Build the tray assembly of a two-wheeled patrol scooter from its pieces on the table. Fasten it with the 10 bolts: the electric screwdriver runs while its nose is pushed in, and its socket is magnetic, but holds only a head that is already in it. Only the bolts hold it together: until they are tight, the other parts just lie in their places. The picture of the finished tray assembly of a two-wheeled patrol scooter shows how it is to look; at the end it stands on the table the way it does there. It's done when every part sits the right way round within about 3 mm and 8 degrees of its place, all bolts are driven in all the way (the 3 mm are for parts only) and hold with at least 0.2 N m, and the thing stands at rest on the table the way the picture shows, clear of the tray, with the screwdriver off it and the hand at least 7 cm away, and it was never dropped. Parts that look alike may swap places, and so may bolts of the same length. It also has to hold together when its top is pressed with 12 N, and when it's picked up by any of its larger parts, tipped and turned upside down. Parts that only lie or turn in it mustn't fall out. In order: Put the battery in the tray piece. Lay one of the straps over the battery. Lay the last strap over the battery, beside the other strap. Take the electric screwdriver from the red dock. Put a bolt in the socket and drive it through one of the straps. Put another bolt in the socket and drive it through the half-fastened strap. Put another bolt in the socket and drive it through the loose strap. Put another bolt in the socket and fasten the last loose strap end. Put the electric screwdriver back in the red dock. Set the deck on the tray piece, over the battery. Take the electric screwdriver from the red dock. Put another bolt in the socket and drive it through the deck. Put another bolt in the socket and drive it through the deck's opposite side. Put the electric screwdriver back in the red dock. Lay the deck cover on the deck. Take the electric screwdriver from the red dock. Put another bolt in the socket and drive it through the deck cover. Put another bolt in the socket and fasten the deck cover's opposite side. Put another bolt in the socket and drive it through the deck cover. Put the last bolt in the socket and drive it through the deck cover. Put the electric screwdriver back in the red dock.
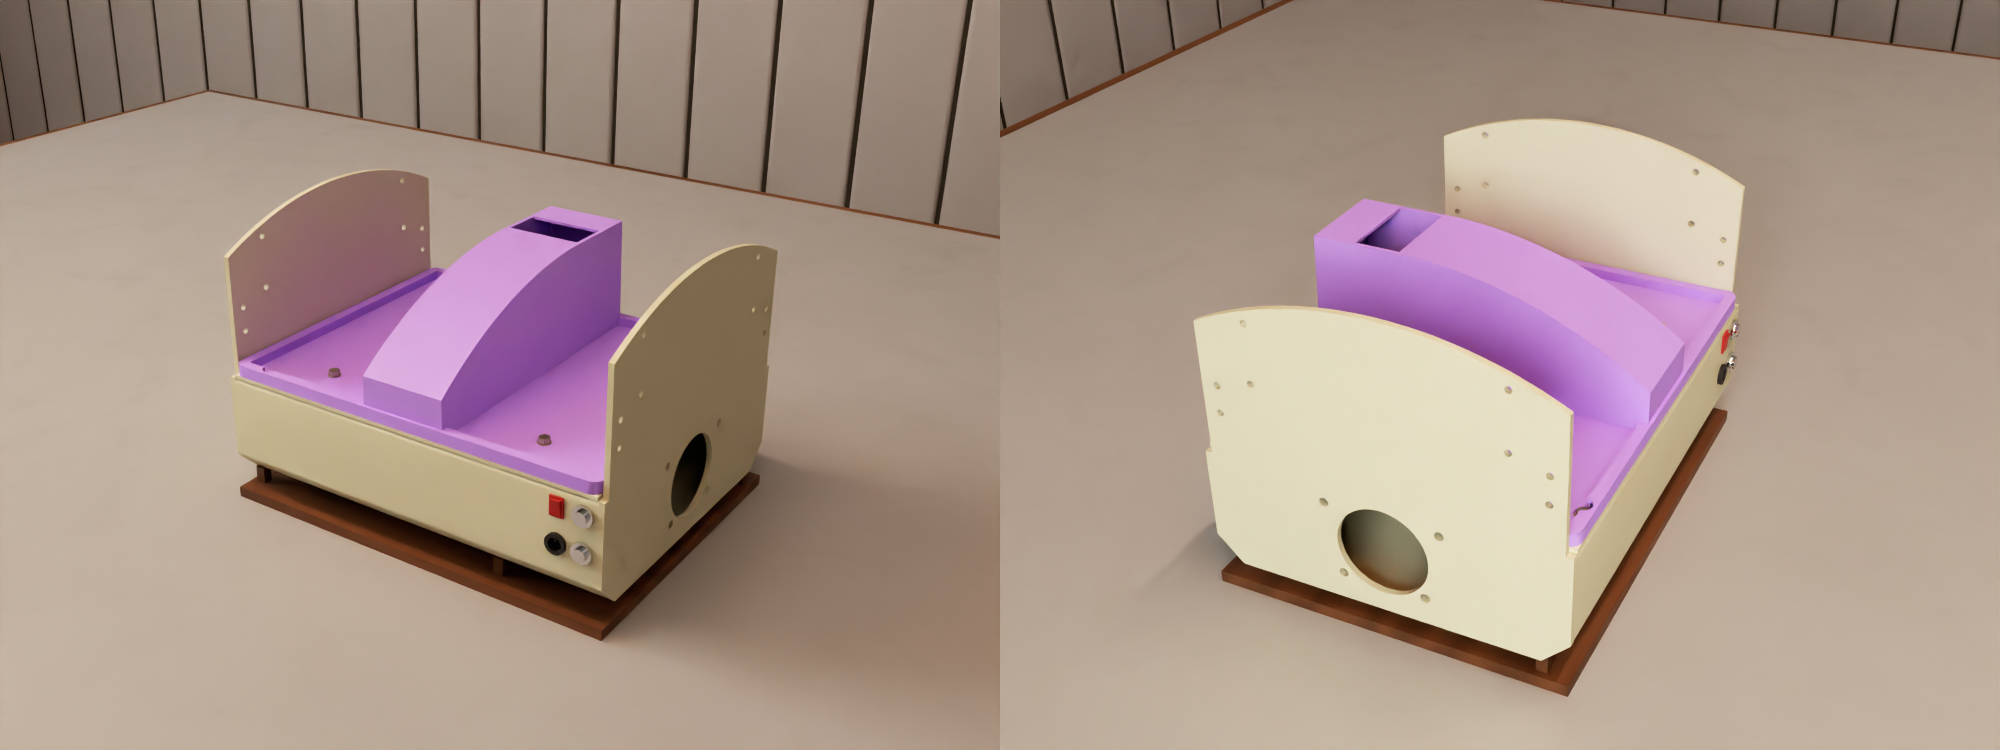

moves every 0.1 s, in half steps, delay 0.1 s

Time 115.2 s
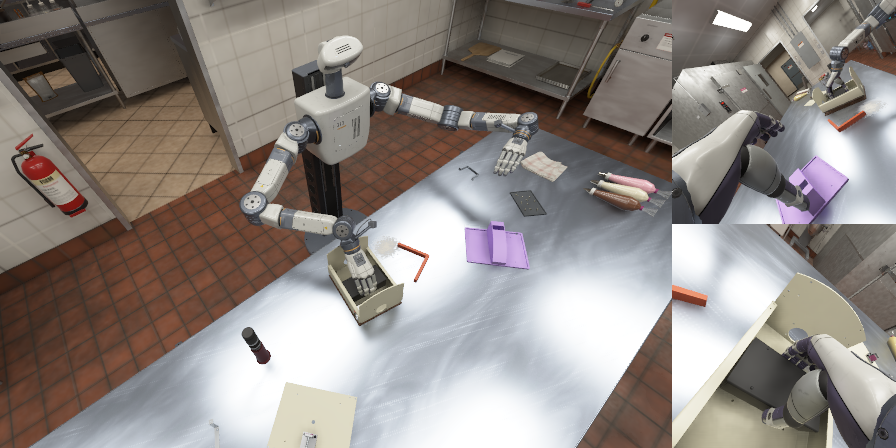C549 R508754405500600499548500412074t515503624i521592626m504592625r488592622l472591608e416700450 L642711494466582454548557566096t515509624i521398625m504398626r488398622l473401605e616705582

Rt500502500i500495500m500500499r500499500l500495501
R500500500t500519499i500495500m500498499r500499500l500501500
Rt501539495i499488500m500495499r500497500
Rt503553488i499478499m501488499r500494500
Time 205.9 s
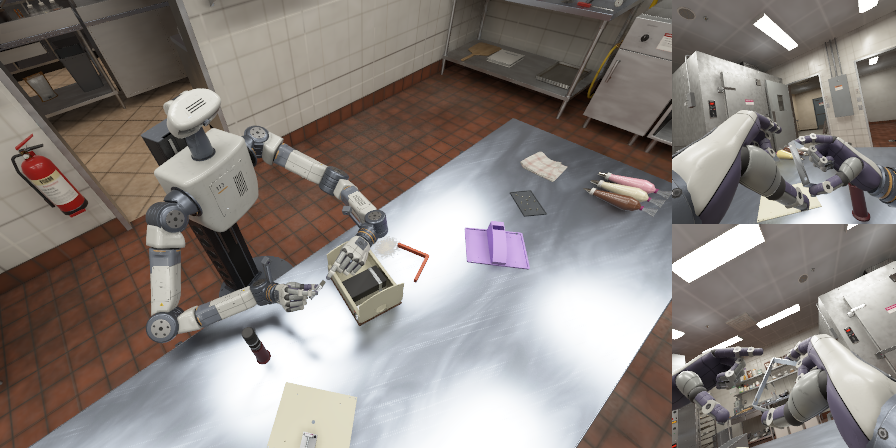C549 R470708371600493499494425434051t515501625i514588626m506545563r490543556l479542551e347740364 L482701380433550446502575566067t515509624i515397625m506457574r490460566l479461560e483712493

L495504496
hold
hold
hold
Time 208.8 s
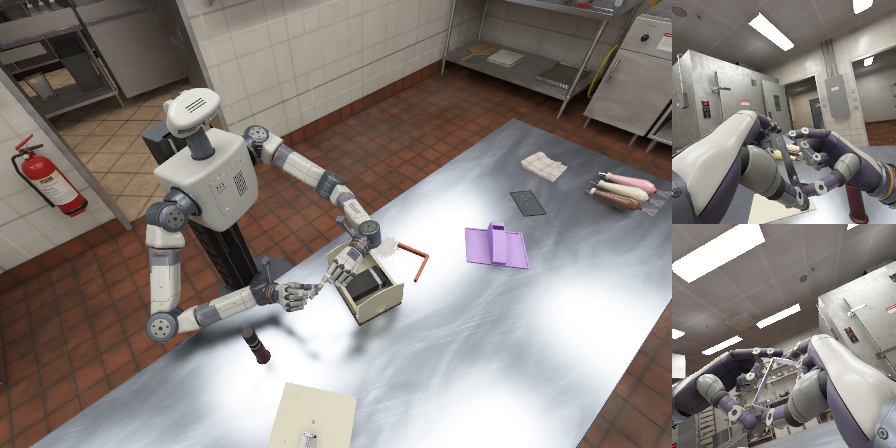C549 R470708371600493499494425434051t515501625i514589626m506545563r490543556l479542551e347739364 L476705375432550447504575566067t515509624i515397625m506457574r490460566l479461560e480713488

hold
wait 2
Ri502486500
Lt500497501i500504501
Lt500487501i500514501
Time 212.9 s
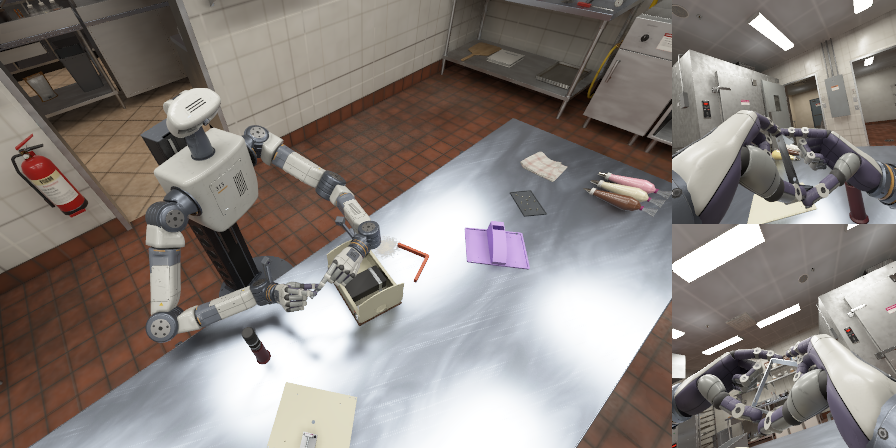C549 R470708371600494499494425434066t515491624i515602625m506543573r490541562l479539558e347739364 L475705374432550447504575566051t515499625i515411625m506455563r490457556l478458551e480713488

Rm500500501r500500502l500500502
Rr500500502
Rr500500502
hold
Rr500499501
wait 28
Lt501489500
hold
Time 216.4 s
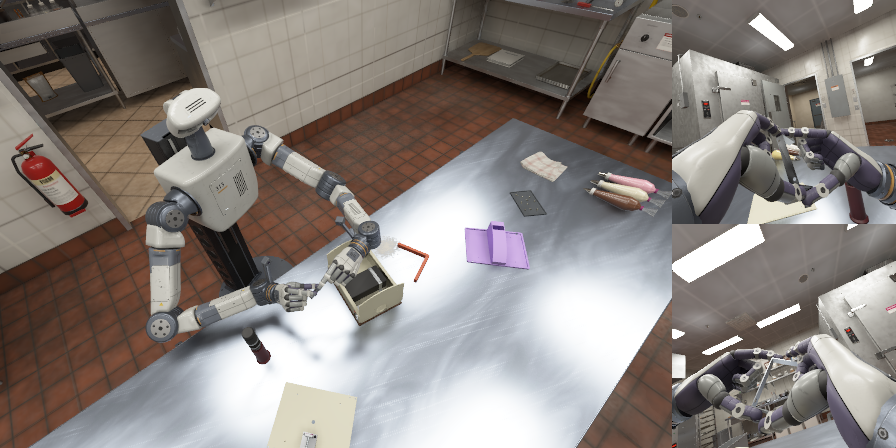C549 R470708371600494499495425434066t515492624i515602625m506543574r490540566l478539560e347739364 L475705374432550447504575566051t515499625i515410626m506455563r490457556l478458551e480713488

hold
Lt501490501i500510500
hold
hold
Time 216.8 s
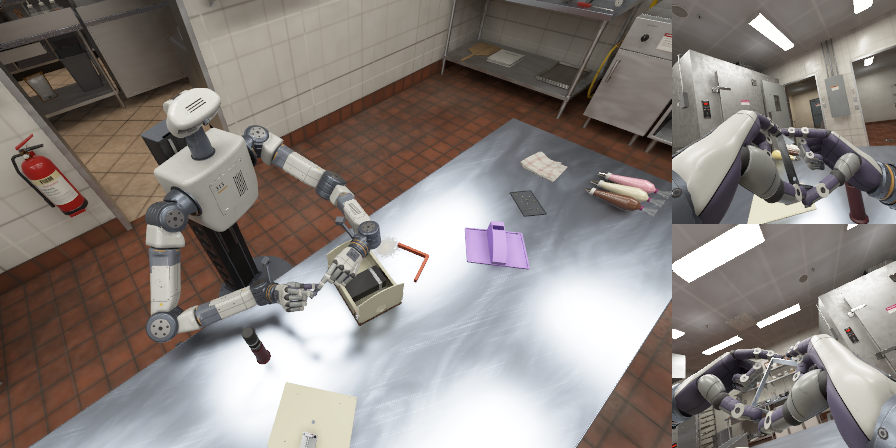C549 R470708371600494499495425434066t515492624i515602625m506543574r490540566l478539560e347739364 L475705374432550447504575566051t515499625i515411626m506455563r490457556l478458551e480713488

hold
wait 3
R496500500 Lt500489500
R491498500
R487500500
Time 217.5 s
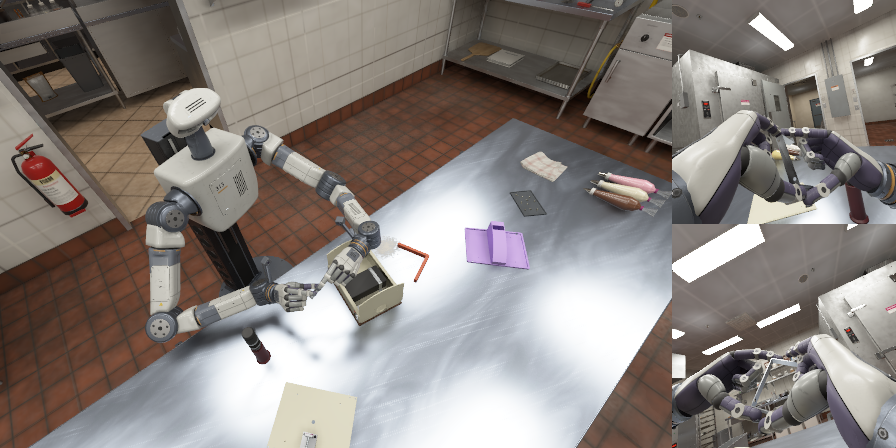C549 R470708371600494499495425434066t515492624i515602625m506543574r490540566l478539560e346739364 L475705374432550447504575566051t515499625i515411626m506455563r490457556l478458551e480713488

R482502500 Lt500490501
R474504499
R469504496499502502500 L501500503
R470504493498502508500 L504498506501500498500t500489501
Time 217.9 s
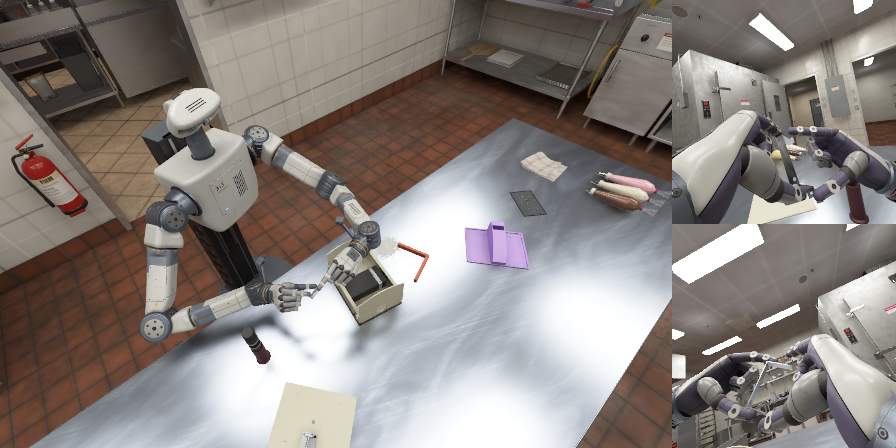C549 R465708371600494499495425434066t515492624i515602625m506543574r490540566l478539560e342738364 L475705374432550447504575566051t515499625i515411626m506455563r490457556l478458551e480713488

R475502488497504512500 L508498515504498495500
R484500482496506518500 L514498531510494494500
R493498477495508524500 L522500548515490492500
R502498472494508531500 L532498564519486487500
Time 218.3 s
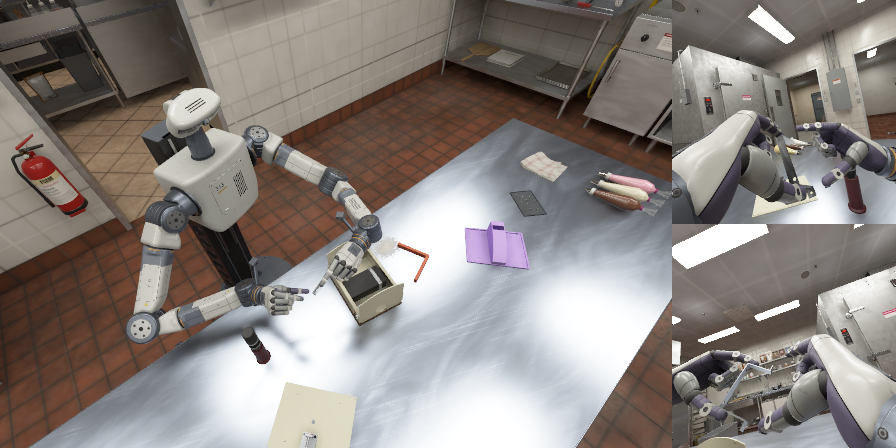C549 R460709367600507494502423436066t515492624i515602625m506543574r490540566l478539560e335731360 L479705381436557448505570571051t515499625i515411626m506455563r490457556l478458551e484712496

R508498468494510532500 L538496573523484484500e542458590
R511498468493510534500 L540496579526484483500
R514498467492512536500e514452467 L542496584528482482500
R512496466492512536500 L543496587529482481500
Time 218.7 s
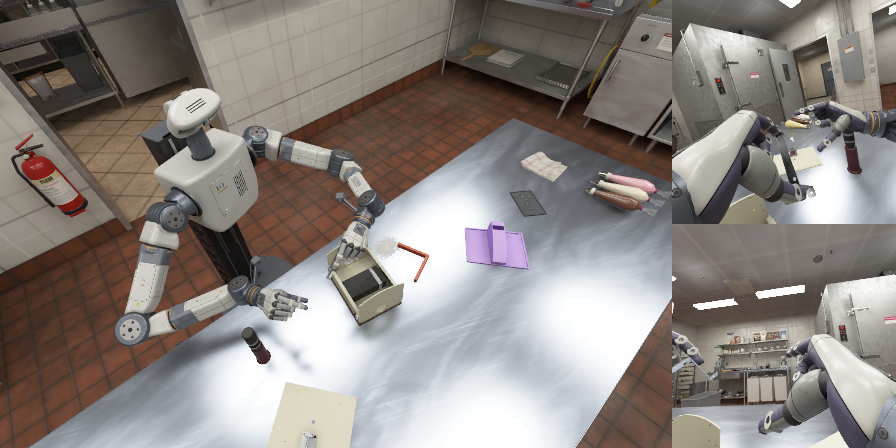C549 R462710360595529488515422439066t515492624i515602625m506543574r490540566l478539560e335725355 L487705395449571452503558582051t515499625i515411626m506455563r490457556l478458551e490705511

R513496464492512536500 L543496587529482481500
R514498465492512536500 L541498586529482481500t499489500e506434580
R516500466493510534500 L539500587531482481500
R517500464493510534500 L541500586528482482500
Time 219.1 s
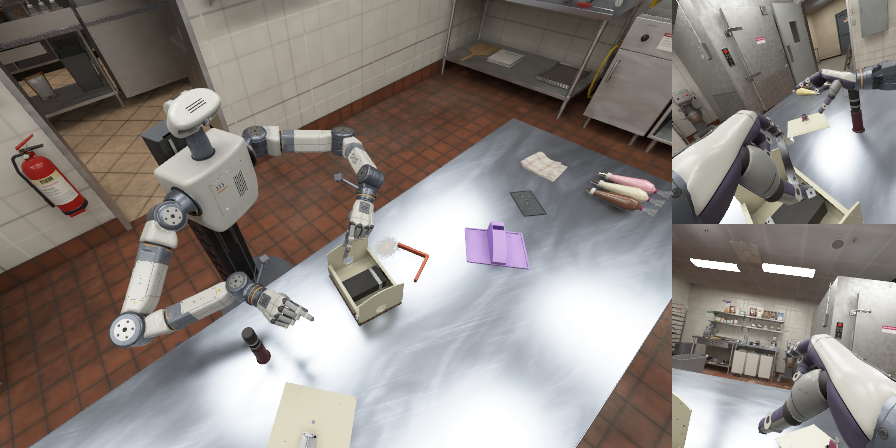C549 R465710352583551477531425442066t515492624i515602625m506543574r490540566l478539560e339716349 L497705415467587463498539592051t514499625i515410626m506455563r490457556l478458551e494691530

R517498464494512537500 L544500585528480482500t501490501
R516498466494512537500 L542502584529482481500i501510500
R515500467493512534500 L539502582529482481500e488456550
R516502466493510534500e546484491 L538502580528482482500
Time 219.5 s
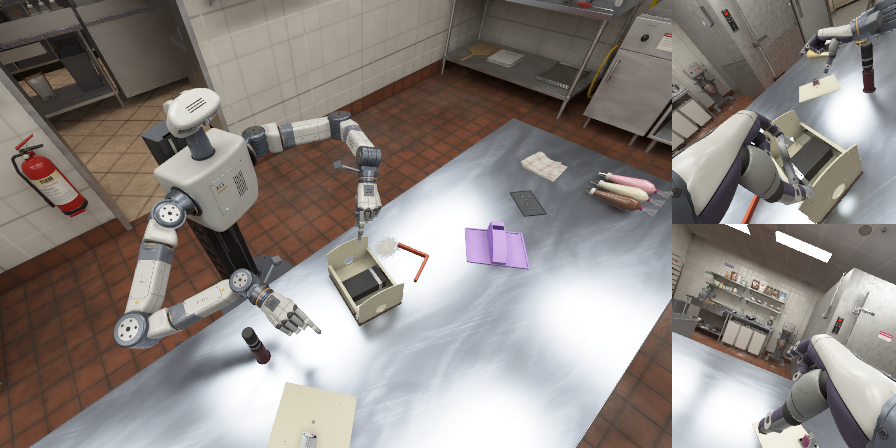C549 R468711344564570468545432442066t515492624i515602625m506543574r490540566l478539560e347711346 L506706434484596479488519597051t514499625i515411626m506455563r490457556l478458551e492682544

R517502468494510532500 L534500573526484483500t500489501e487470538
R515504474494508528500 L530504563524486487500
R509496480495506520500 L526498548519488489500
R504502486498506514500 L517502534512492493500
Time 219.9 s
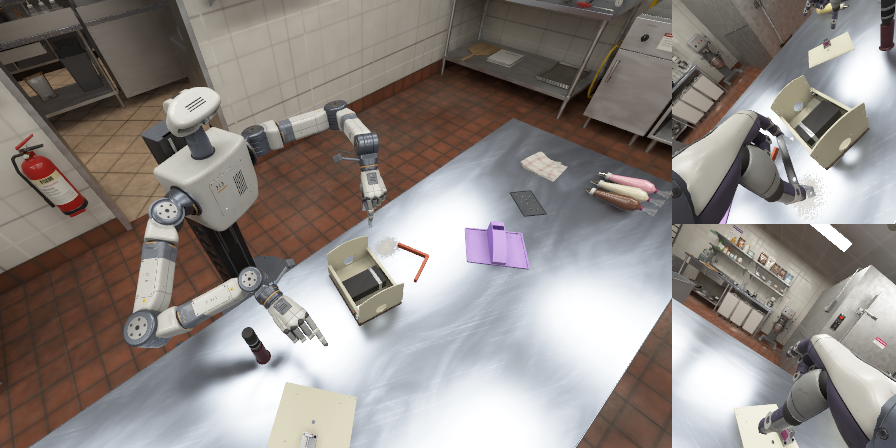C549 R470711338545580461556440442066t515492624i515602625m506543574r490540566l478539560e356707345 L514707449496600495477504597051t514499625i515411625m506455563r490457556l478458551e489675552

R504500491498504508500 L512498521507496494500t501489501
L506498510
R501500498499500502500 L502498501503500499500
hold
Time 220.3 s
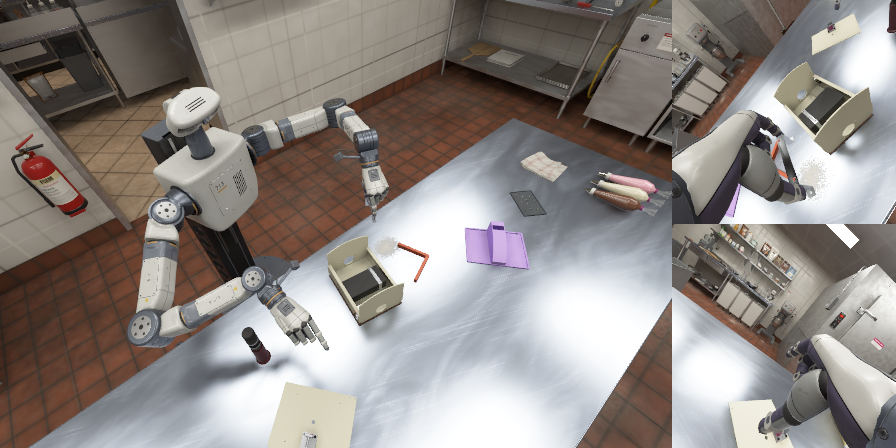C549 R471711336540582459558443441066t515492624i515602625m506543574r490540566l478539560e359706345 L516706454499600500475500597051t515499625i515410625m506455563r490457556l478458551e488674554

L500500500
hold
hold
hold
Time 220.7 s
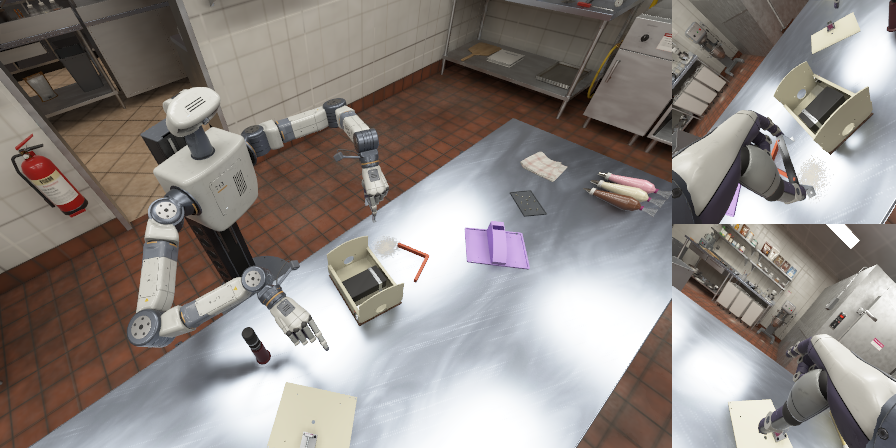C549 R471711336540582459558443442066t515492624i515602625m506543574r490540566l478539560e359706345 L516706454500600500475500597051t515499625i515410625m506455563r490457556l478458551e488674554

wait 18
Lt501490500
hold
hold
hold
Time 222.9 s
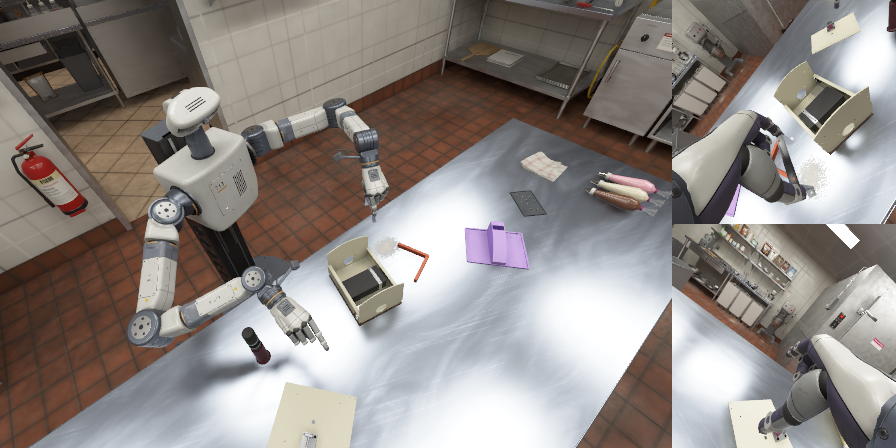C549 R471711336540582459558443442066t515492624i515602625m506543574r490540566l478539560e359706345 L516706454500600500475500597051t515499625i515410625m506455563r490457556l478458551e488674554

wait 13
L497498496
L492496489500498500500
L483492479
R500500500 L471488467500496500500
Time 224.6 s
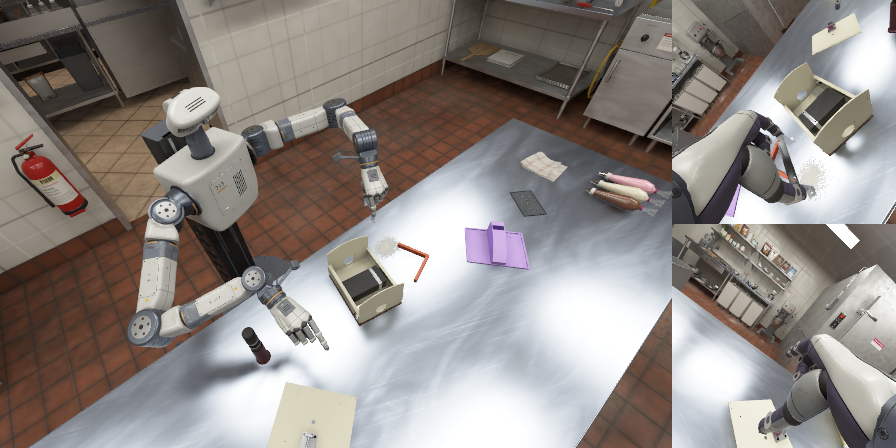C549 R471711336540582459558443442066t515492624i515602625m506543574r490540566l478539560e359706345 L515706452499600500474500597051t515499625i515410625m506455563r490457556l478458551e489674554

L460486454500494500500
L449484445500492500500
L440486434500492500500
L438492429499492502500e512476442
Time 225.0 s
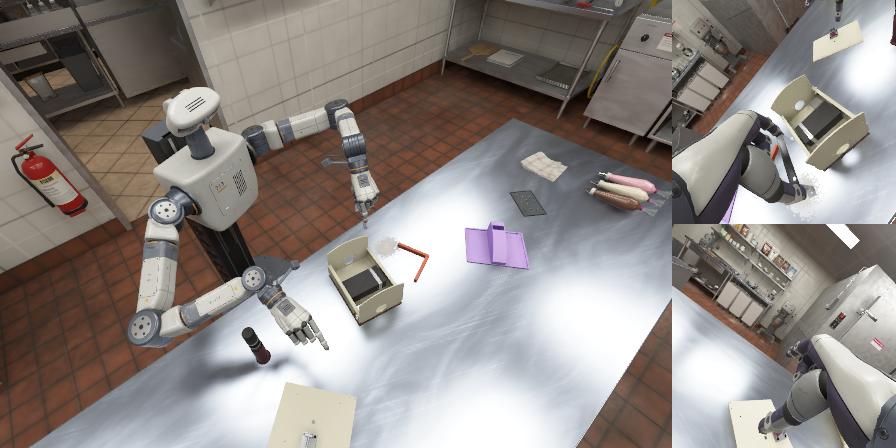C549 R471711336540582459558443442066t515492624i515602625m506543574r490540566l478539560e359706345 L506703442499600500469500595051t515499625i515410625m506455563r490457556l478458551e491671547

R500500500 L437500426499490502500
L437502426500490500500
L435500427500490500500
L433496426498490499500e499476422
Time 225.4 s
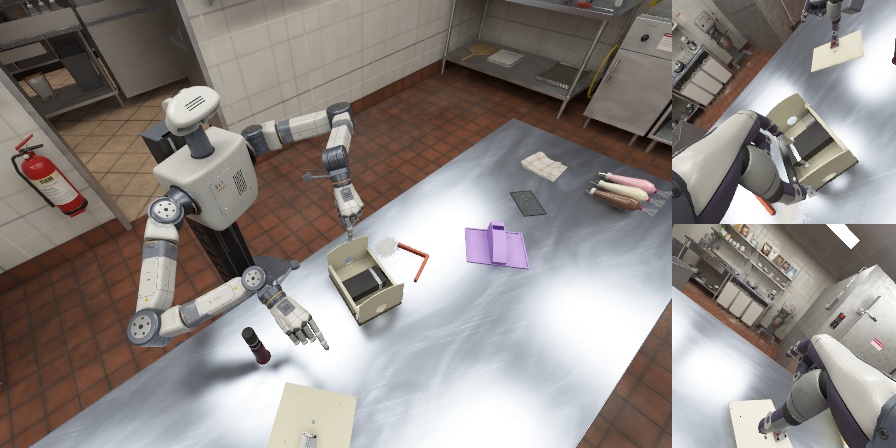C549 R471711336540582459558443442066t515492624i515602625m506543574r490540566l478539560e359706345 L492702426499600500463499593051t515499625i515410625m506455563r490457556l478458551e493667532

L434500429498492499500
L437510431499492502500
L446526437499490502500
L456542448499490502500
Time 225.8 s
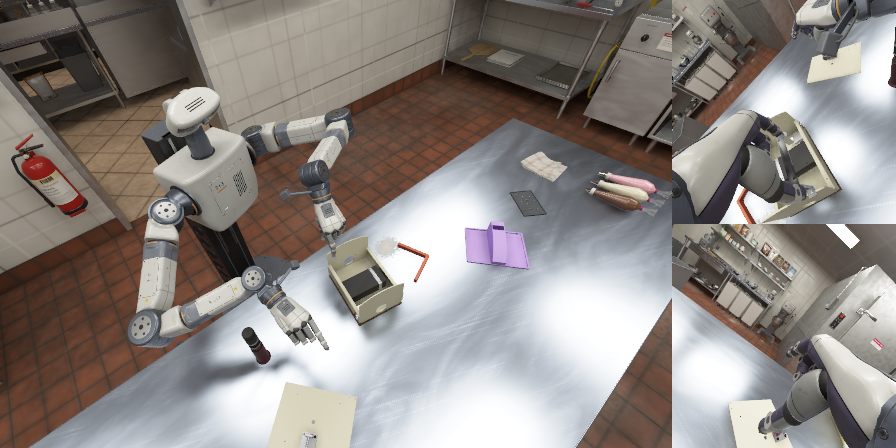C549 R471711336540582459558443442066t515492624i515602625m506543574r490540566l478539560e359706345 L478704410498600499456500590051t515499625i515410625m506455563r490457556l478458551e492663515

L464556459500490500500e493512448
L473572468500490500500t500490501
L481584474497492501500
L485594480497492501500
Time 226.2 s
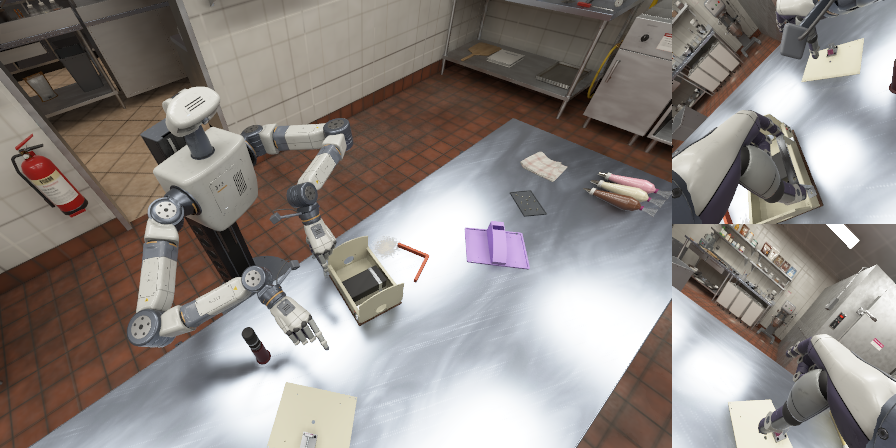C549 R471711336540582459558443442066t515492624i515602625m506543574r490540566l478539560e359706345 L471717402498600499450499586051t515499625i515411625m506455563r490457556l478458551e491666502

L489594486500492500500e497544474
L492586489500492500500
L491574491500494500500
L490568493500496500500
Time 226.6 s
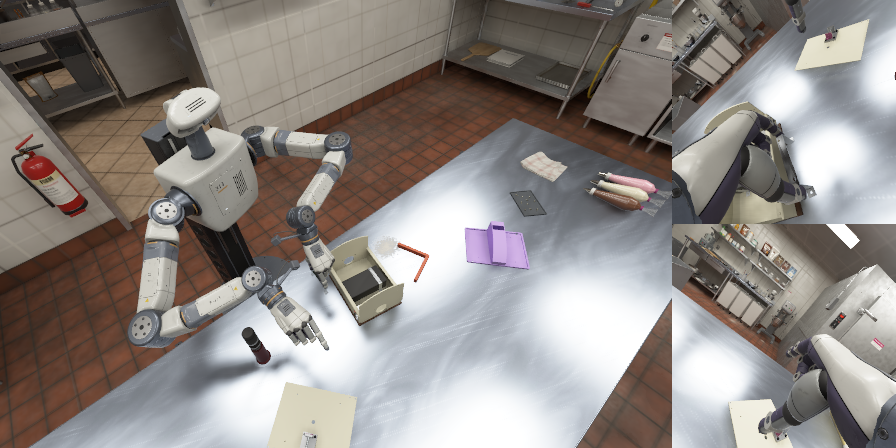C549 R471711336540582459558443442066t515492624i515602625m506543574r490540566l478539560e360707345 L469737399497600499445499583051t515499625i515411625m506455563r490457556l478458551e490676497

L491562496
L494554499498498499500e497526492
Re498498499 L499544502
L502532501
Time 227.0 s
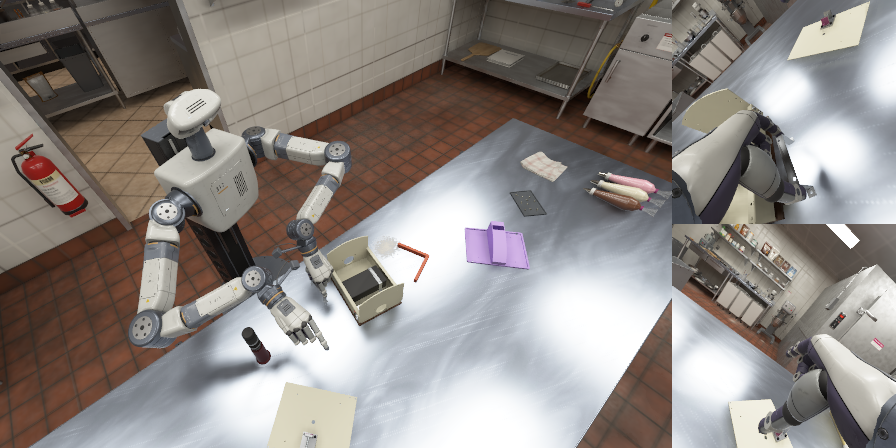C549 R471712336540582459558443442066t515492624i515602625m506543574r490540566l478539560e360707345 L467750398498600498443500582051t515499625i515411625m506455563r490457556l478458551e489684494

L500522500
L499522502
L501510498
L501504498
